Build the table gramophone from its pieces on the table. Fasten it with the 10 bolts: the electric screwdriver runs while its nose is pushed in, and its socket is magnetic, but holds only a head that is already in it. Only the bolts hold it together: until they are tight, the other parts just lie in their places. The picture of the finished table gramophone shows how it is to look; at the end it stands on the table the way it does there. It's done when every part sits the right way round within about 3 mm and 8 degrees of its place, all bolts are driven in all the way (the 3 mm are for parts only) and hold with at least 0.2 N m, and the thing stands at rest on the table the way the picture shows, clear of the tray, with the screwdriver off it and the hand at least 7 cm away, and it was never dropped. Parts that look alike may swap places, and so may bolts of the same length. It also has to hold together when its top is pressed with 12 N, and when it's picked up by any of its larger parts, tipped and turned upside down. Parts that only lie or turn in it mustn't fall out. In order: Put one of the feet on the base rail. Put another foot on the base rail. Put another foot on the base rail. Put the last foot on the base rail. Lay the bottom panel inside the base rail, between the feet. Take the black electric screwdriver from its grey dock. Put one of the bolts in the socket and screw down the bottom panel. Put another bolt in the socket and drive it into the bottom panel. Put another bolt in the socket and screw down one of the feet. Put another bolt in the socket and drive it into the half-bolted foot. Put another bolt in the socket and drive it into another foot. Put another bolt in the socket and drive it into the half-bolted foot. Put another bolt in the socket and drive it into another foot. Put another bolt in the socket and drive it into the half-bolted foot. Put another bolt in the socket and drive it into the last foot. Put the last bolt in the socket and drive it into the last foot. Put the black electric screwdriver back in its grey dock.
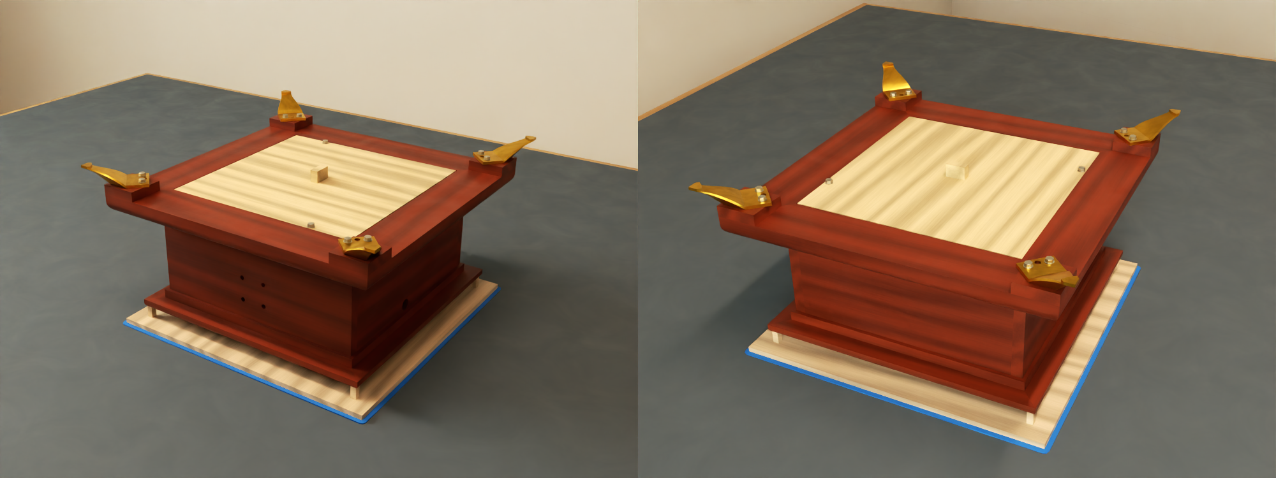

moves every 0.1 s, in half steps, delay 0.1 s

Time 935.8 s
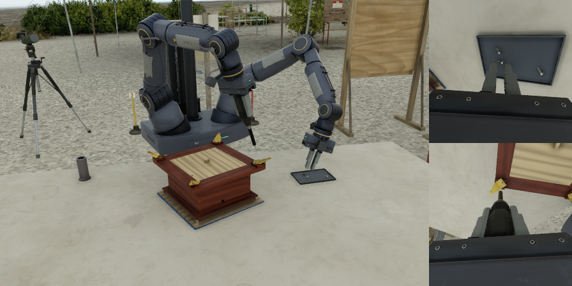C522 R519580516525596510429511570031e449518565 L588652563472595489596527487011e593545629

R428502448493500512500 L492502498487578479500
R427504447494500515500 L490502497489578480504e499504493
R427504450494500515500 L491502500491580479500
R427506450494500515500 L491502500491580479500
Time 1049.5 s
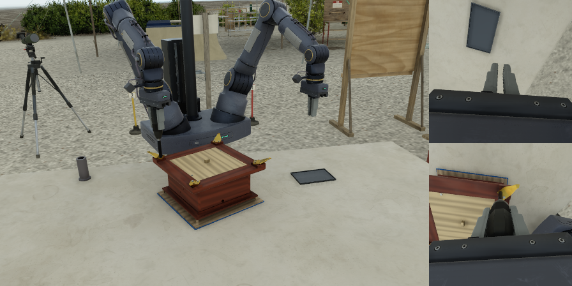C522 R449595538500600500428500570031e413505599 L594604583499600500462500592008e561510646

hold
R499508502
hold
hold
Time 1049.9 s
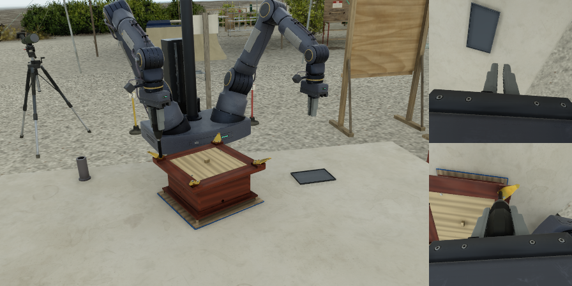C522 R449596538500600500428500569031e413505599 L594604583499600500462500592008e561510646

hold
R496508502
hold
hold
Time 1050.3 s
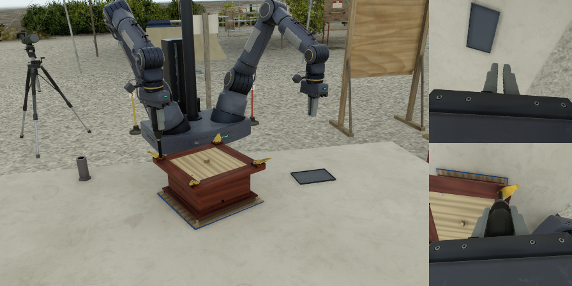C522 R449596538501600500428501570031e413505599 L594604583499600500462500592008e561510646

hold
R499508502
hold
hold
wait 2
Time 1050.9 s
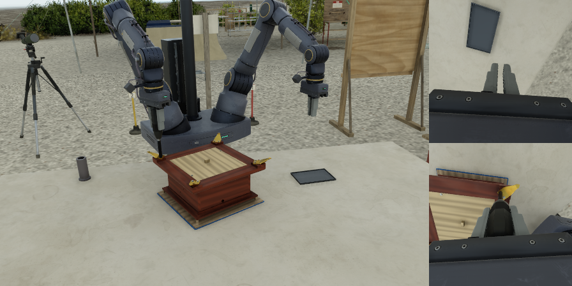C522 R449596538500600500428500570031e413505599 L594604583499600500462500592008e561510646

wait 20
R497506501
R496502502
R496490502
R496478502
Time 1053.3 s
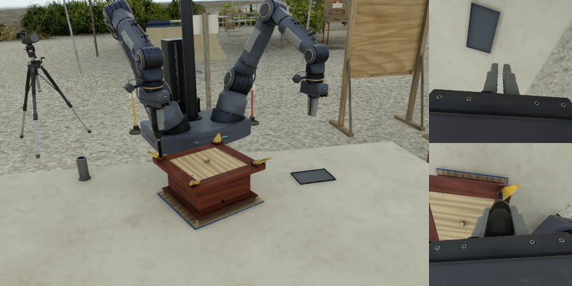C522 R449595538501600500428501570031e413506600 L594604583499600500462500592008e561510646

R484470500
R469462498
R446472497
R427482495
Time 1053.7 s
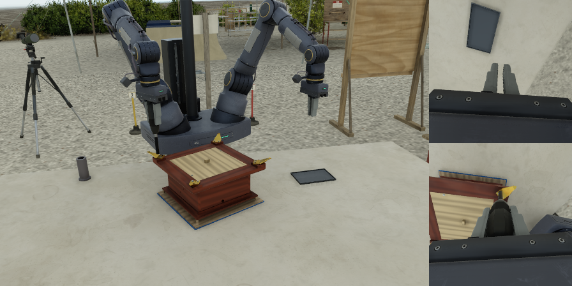C522 R445589537501600500428501570031e410506604 L594604583499600500462500592008e561510646

R409490499
R401494504
R400496510
R403496514
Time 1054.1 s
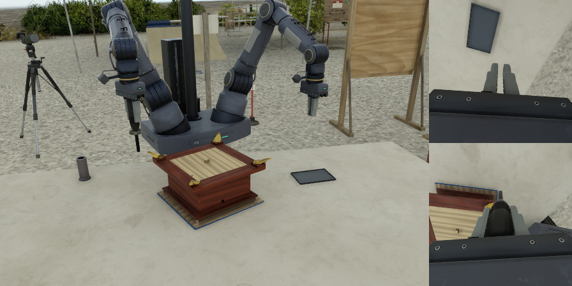C522 R425588537501600500428501570031e408506610 L594604583499600500462500592008e561510646

R402498518
R404500524
R407508530
R412516533
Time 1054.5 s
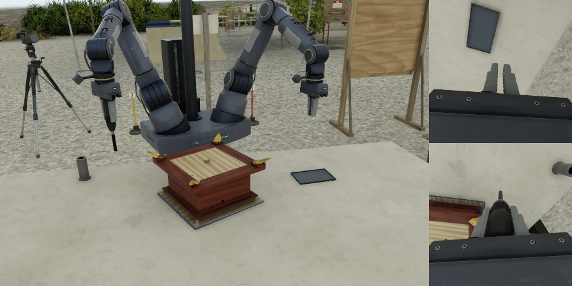C522 R405588541501600500428501570031e408506616 L594604583499600500462500592008e561510646

R428526530
R447532525
R466528520
R482516511
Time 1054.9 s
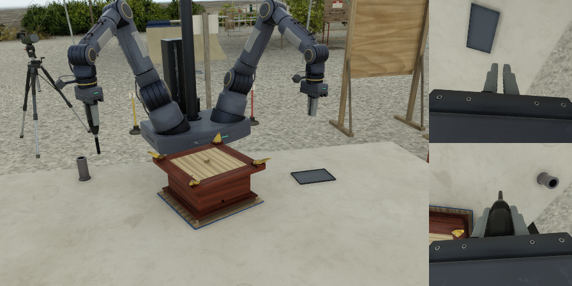C522 R391594546500600500428501570031e408505616 L594604583499600500462500592008e561510646

R493506505
hold
hold
hold
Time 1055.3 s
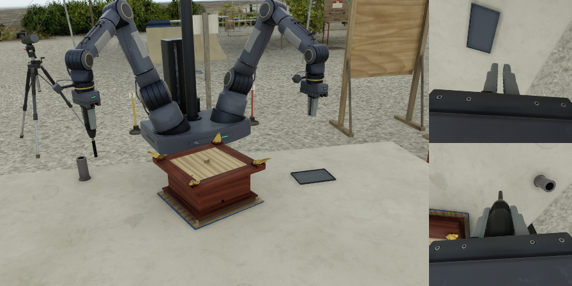C522 R389596547500600500428500570031e409505616 L594604583499600500462500592008e561510646

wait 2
B498500497
B490498484
B479496466
B470495453
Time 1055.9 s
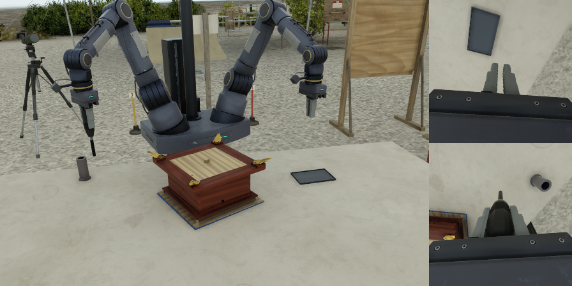C522 R382596554500600500432500573031e404505623 L588604581499600500466500594008e558510645

L495496504 B468494449
B472495455
B481497469
hold
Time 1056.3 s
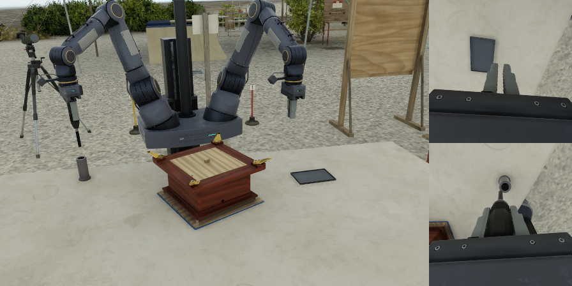C522 R363596577501600499442501581031e394505641 L570603577499600500479500598008e550510644

hold
R504498498
hold
hold
